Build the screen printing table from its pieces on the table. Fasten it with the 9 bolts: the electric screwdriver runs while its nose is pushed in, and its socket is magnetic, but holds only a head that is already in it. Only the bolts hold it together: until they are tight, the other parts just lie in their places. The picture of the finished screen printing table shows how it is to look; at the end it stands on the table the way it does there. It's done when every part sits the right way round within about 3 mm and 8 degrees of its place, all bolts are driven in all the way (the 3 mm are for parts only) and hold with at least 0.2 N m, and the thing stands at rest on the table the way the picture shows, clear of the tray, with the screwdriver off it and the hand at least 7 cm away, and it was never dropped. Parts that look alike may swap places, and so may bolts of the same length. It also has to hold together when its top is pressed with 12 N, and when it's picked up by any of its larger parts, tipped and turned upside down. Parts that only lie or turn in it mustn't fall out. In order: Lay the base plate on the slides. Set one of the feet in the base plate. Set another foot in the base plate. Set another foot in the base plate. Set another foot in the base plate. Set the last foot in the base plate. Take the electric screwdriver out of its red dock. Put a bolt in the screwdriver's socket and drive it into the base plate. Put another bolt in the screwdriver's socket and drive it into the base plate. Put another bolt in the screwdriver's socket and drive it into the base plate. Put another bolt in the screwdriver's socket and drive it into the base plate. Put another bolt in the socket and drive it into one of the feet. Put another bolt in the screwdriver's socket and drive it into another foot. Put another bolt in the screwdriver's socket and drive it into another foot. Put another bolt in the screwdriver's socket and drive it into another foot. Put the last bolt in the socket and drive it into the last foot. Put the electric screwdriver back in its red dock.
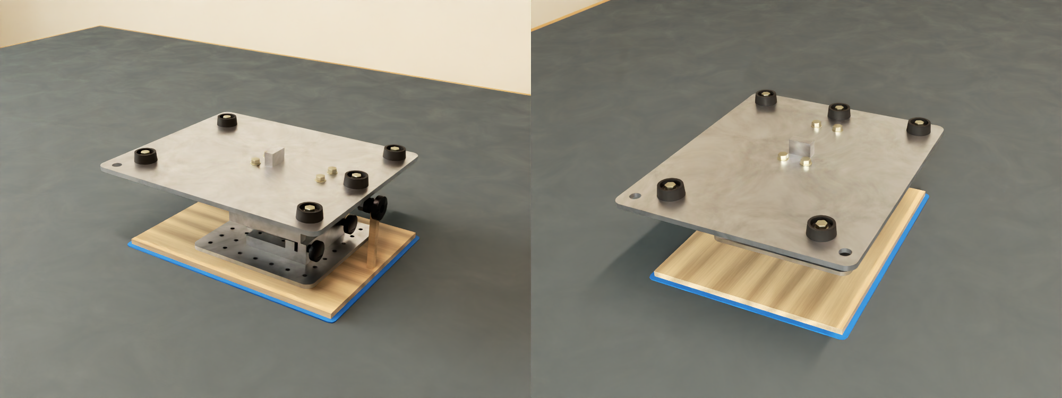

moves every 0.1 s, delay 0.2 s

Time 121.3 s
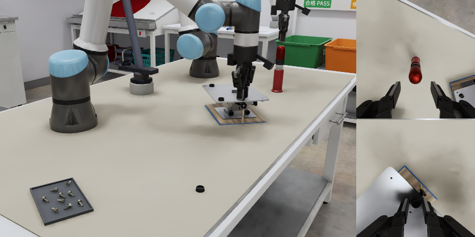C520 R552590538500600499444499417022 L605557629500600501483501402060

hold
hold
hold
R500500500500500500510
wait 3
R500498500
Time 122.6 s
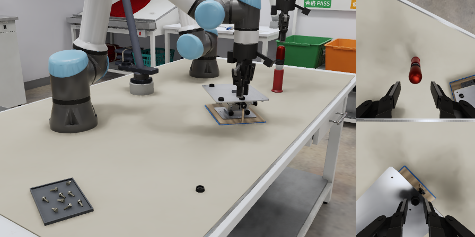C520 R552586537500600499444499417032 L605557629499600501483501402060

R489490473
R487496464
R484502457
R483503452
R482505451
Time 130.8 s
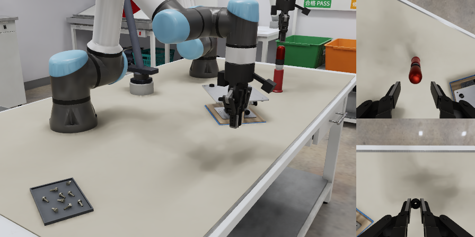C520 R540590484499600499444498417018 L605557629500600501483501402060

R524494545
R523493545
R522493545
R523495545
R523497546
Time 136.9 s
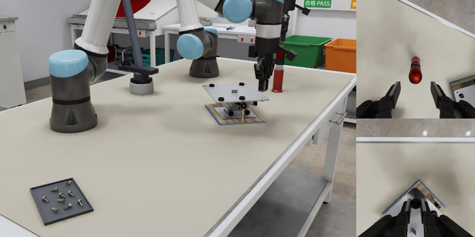C520 R569584541500600499444499417018 L605557629500600501483501402060

R500511500
R500509500
R501506499
R500504499
R500502500500500500515
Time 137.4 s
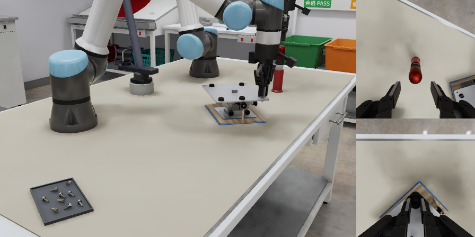C520 R569589541500600499444499417018 L605557629500600501483501402060

R500500500500500500504
R500500500
hold
hold
hold
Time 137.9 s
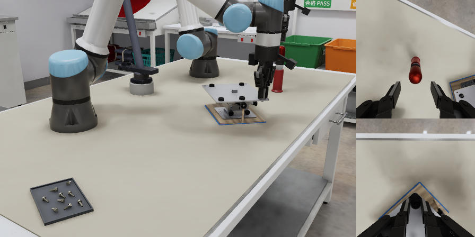C520 R569590541499600499444499417023 L605557629500600501483501402060

R500500500500500500510
hold
hold
hold
R500498500
R500495500
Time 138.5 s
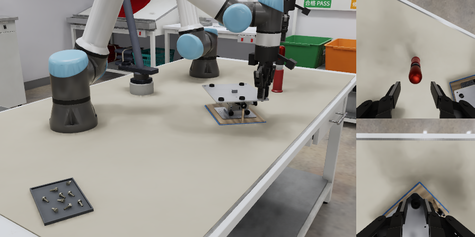C520 R569590541500600499444499417033 L605557629500600501483501402060

R500491499
R498487498500501500500
R492485495500504500500
R485486489500508500500
R477490481500512500500
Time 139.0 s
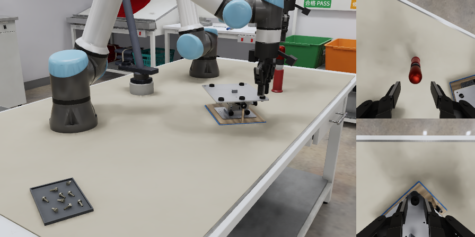C520 R569585540500600499443499418033 L605557629499600501483501402060

R470495474500516501500
R465500469500519501500
R461503466500521501500
R459504465499522501500
R457503467499522502500
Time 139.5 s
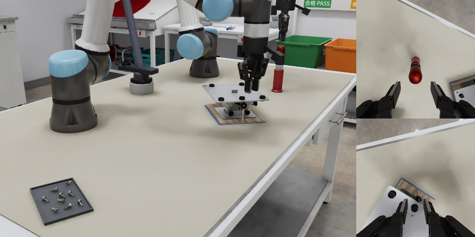C520 R553582527500600500423499437033 L605557629499600501483500402060

R457503467499522502500
R458503466499522501500
R459503465499522501480
R458504464499522502500
R459505464499521502500
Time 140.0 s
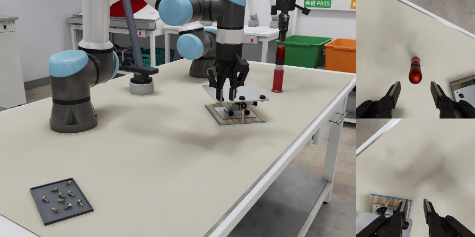C520 R530584509498600499404498473033 L605557629499600501483500402060

R459504464499521501500
R459503465499522501500
R459504466499522502500
R459505466498522502500
R458505465498522502500
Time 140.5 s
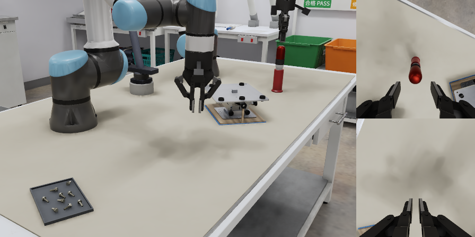C520 R508586490497600500401497513013 L605557629499600501483500402060

R458505465498522501500
R457505464499522501500
R457505463499522502500
R457504464498521502500
R458505465498521502500
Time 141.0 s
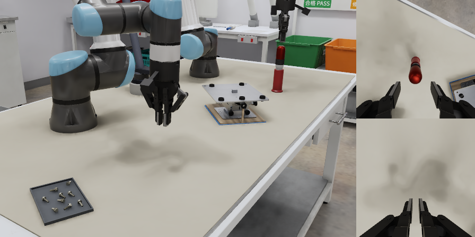C520 R485589472496600500415496552013 L605557629499600501483500402060

R458506464498522502500
R458507464498522502500
R458507465498522502500
R459507466498522501500
R459507464498522501500
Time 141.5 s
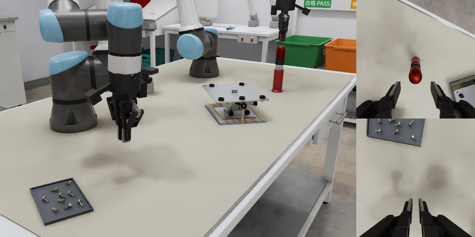C520 R462592453494600500443497582013 L605557629499600501483500402060

R459506463498521502500
R460506462498521502500
R462506465498520501500
R466505470498517501500
R473504477498513501500
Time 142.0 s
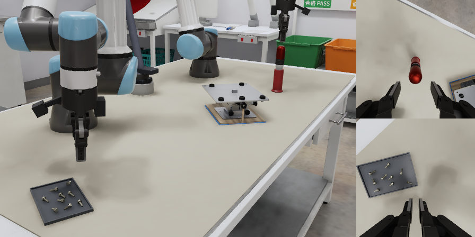C520 R440596435493600500479498598013 L605557629499600501483500402060

R482502484499509501500
R490501490499505501500
R496500496
hold
hold
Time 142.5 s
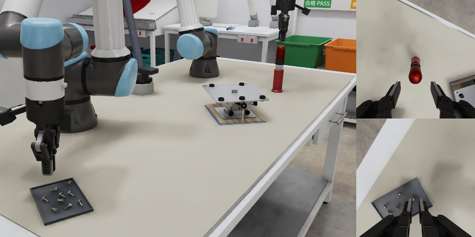C520 R429597426492600500498500600013 L605557629500600501483501402060

hold
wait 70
R500501499 L500501500
R500503499 L500504500
R500507499 L500507501
R500511499 L501513501
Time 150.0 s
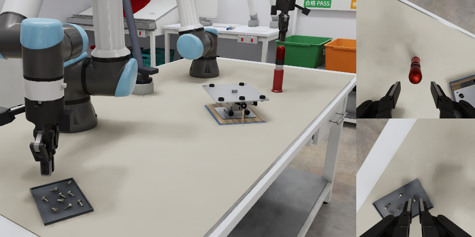C520 R429598425492600500498500600013 L605557629500600501483501402060

R500514499 L501519501
R500516499 L501525500
R500516499 L501527500
R500513500 L501527500
R500508501 L500524501
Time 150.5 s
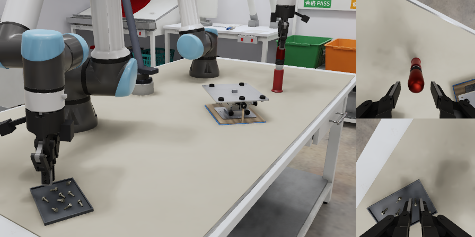C520 R429604425492600500498500600013 L605567629499600501483501402060

R499505501 L500519500
L500514499
R500501499 L500509499
L500504500
hold
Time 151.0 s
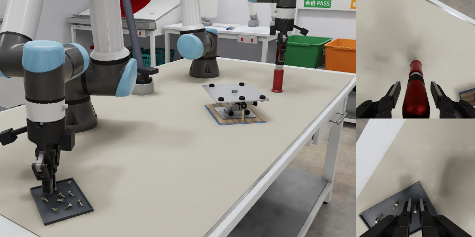C520 R429608425492600500498500600013 L606578629499600501483501402060

L500500500
R500500500500500500494 L500500500500500500476
R500500500500500500494
R500500500500500500494
L500500500500500500495
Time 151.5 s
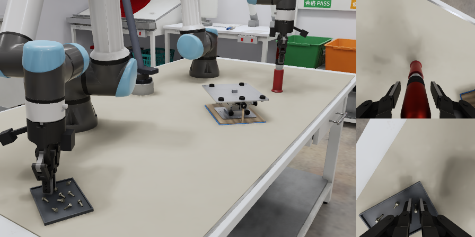C520 R429608425492600500498500600003 L606578629499600501483501402039

hold
hold
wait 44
L500500500500500500490
hold
hold
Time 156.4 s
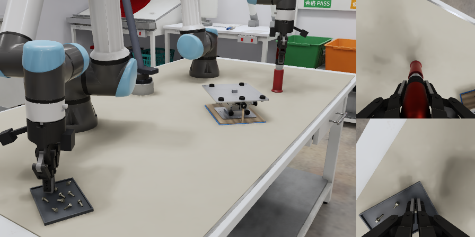C520 R429608425492600500498500600003 L606578629499600501483501402038

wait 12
R501497500 L500497500
R501493500 L500492500
R502488501501499500500 L500483500
R504484504502498500500 L500474500
R510482511504496499500 L501467500
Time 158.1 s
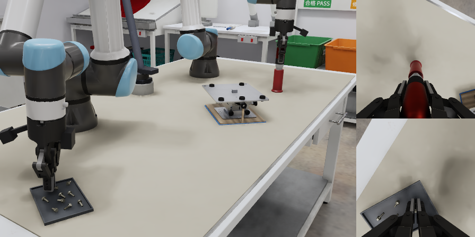C520 R429606425492600500497500600003 L605576629499600501483501402038

R517482518508493498500 L501463500
R526485526512489497500 L500462498
R532488533515486496500 L497463495
R536493537516484494500 L491470489500502500500
R538496539517483492500 L486476481500504500500
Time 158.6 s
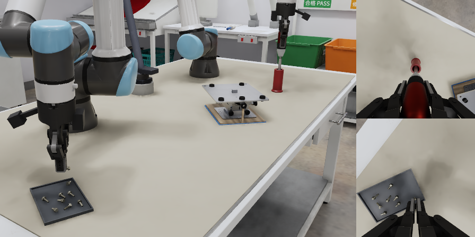C520 R439597434494599512484487598003 L605558628500600501483501402038

R538497541518483491500 L479484472500505501500
R538497540518484490500 L473490465500506501500
R539497539518485489500 L468495460500506500500
R539497539518485488500 L466496457499507500500
R539497539517485487500 L466497456499507501500
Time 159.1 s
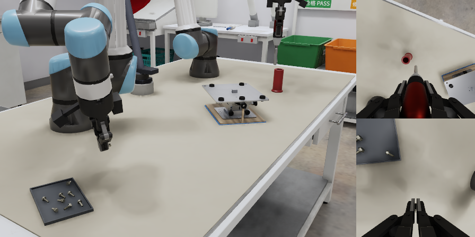C520 R459595455500592540452465581003 L595549615500600502474502403038

R539497540517486486500 L467499456499507501500
R538497540517487485500 L468499457499507501500
R538498541516488483500 L467499458499507501500
R538499541516489482500 L466499458499507501500
R538499541516489482500 L466499457499507500500
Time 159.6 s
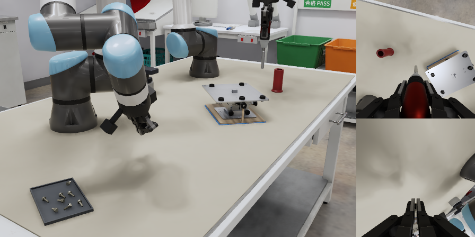C520 R480593476506575566425460552003 L577548592500600502462502407038

R539498540516490482500 L466499456499508500500
R539498538516492481500 L468500456499508501500
R539499537515493481500 L468500456499507501500
R538500536514494481500 L468500456499507501500
R534501533513495482500 L467500456499507501500
